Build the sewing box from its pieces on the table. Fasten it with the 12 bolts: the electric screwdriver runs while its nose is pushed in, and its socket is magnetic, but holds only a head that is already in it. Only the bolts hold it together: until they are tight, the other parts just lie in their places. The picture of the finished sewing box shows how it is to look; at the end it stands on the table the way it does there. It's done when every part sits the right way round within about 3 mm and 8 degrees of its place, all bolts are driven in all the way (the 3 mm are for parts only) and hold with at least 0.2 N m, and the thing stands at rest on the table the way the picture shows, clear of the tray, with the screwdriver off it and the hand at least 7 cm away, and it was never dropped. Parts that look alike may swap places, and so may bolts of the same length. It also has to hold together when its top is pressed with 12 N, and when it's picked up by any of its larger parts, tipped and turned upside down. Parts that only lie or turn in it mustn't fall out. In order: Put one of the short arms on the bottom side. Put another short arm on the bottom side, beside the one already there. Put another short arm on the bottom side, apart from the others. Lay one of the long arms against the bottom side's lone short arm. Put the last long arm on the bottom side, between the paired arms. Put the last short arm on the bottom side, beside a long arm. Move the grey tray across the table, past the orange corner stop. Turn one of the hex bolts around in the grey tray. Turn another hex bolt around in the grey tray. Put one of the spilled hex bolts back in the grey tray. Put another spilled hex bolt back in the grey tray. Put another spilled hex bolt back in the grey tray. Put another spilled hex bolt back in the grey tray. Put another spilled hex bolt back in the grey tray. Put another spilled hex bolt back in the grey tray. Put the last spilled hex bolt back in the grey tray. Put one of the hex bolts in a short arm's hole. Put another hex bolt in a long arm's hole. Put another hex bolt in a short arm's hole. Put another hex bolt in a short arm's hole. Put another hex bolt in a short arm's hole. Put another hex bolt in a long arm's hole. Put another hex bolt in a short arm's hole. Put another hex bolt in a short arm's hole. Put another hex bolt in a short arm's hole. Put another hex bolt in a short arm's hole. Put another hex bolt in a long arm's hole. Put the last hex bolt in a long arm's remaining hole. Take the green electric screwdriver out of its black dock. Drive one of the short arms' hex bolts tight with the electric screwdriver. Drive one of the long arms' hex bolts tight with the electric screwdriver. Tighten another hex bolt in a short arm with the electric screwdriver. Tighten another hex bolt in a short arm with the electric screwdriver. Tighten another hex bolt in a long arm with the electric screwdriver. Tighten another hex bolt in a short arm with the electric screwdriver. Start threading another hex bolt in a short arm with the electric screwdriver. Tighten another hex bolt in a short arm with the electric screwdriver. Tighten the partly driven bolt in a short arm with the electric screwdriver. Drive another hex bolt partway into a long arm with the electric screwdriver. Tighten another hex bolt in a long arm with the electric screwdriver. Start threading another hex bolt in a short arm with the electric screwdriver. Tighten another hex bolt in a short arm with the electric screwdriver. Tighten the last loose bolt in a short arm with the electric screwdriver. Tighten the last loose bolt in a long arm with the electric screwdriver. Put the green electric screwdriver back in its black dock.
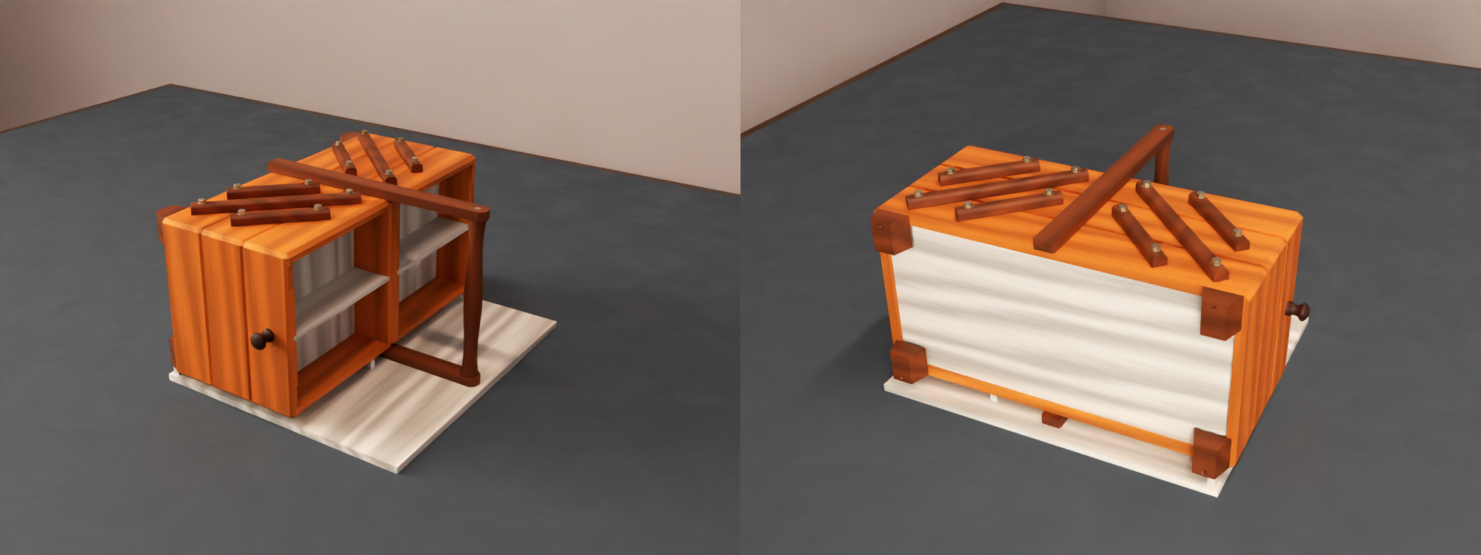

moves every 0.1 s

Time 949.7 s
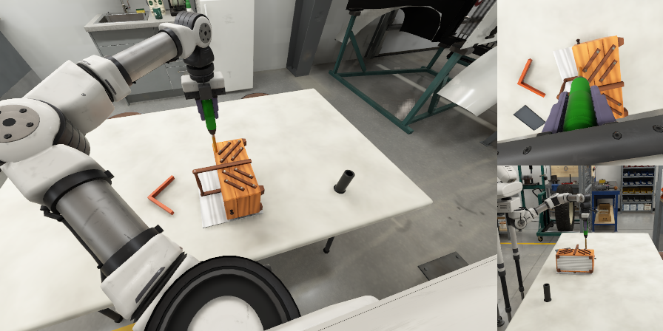C549 R471589381500600500597500526032e430543301 E484549

R501486500
R501490500
hold
hold
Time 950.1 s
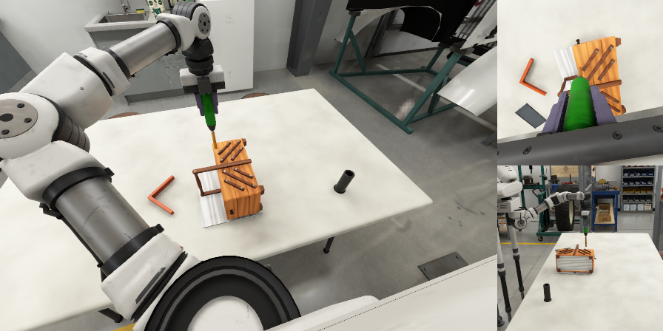C549 R471585381500600500597500526032e431541301 E484549

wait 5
R500498499
R502496498
R504496497
R508497494
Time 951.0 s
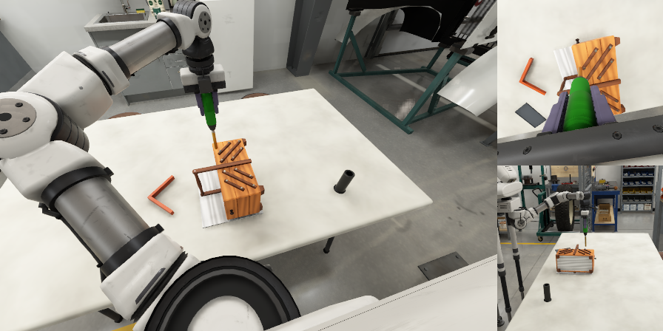C549 R471584380500600500597500526032e431541300 E484549

R510498493
R508500494
R504501497
hold
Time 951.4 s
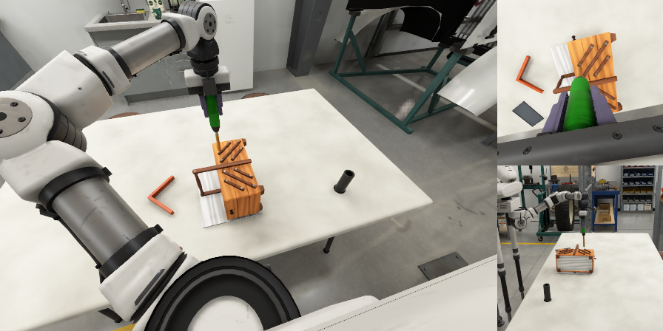C549 R475585378500600500597500526032e431540300 E484549

hold
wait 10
R500499501
R500501503
R499502504
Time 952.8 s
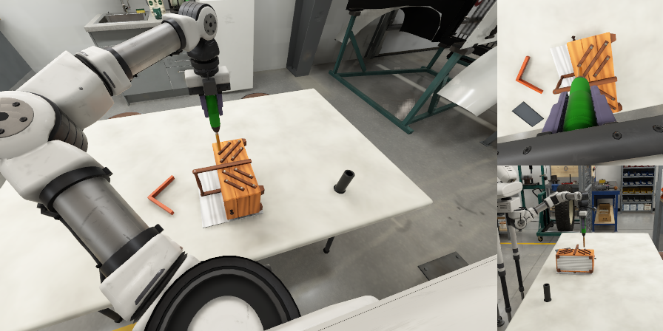C549 R475585379500600500597500526032e431540300 E484549

R499501505
R499501504
R500502502
R500502500
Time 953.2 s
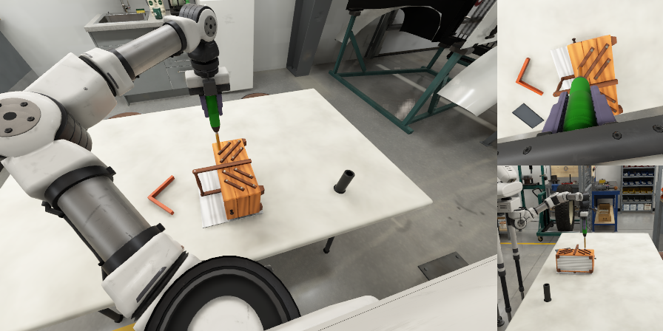C549 R474586380500600500597500526032e432541301 E484549

hold
hold
R500499500
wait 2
R500500500
hold
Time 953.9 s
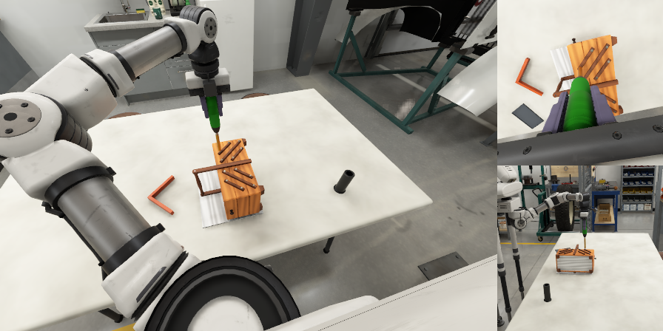C549 R474587380500600500597500526032e432541301 E484549

R500501499
R500502500
R500502500
hold
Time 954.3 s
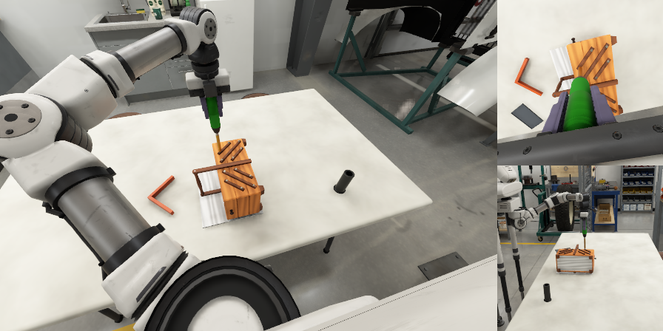C549 R474587380501600500597499526032e431542302 E484549

hold
hold
hold
hold
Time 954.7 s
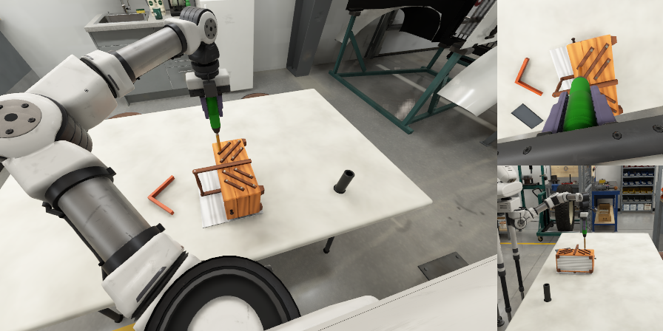C549 R474587380501600500597499526032e431542302 E484549

hold
R499502500
R499503500
R499504500
R499504501
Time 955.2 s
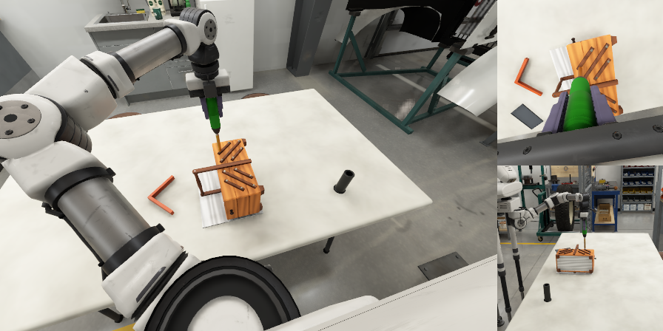C549 R474588380501600500597499526032e431542301 E484549

hold
hold
hold
hold
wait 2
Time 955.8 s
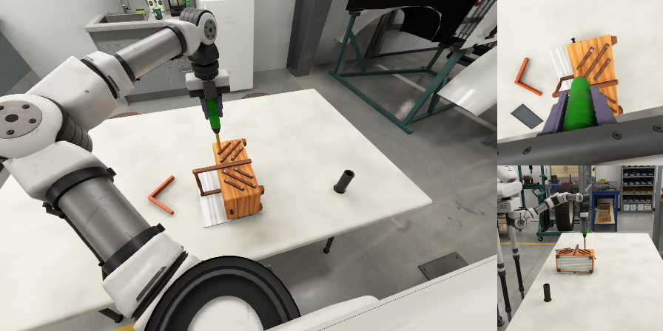C549 R474588380501600500597499526032e431542302 E484549

hold
hold
hold
hold
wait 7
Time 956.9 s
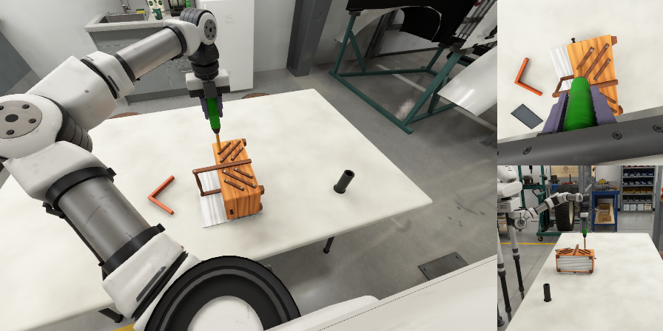C549 R474588380501600500597499526032e431542302 E484549

hold
hold
hold
hold
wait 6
